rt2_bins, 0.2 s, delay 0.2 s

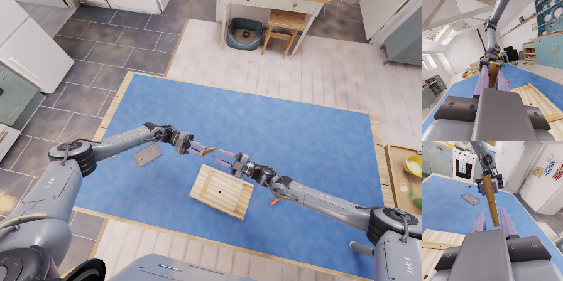R 415 13 239, 26 95 -16, 86 -15 49, 34. L 411 92 270, -27 -95 18, -85 15 -50, 20. Base. Camera 215 12 934, 35 8 -93, 21 -98 0

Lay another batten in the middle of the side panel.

0 131 141 127 128 128 126 162 128 128 128 128 128 128 255 128 128 128
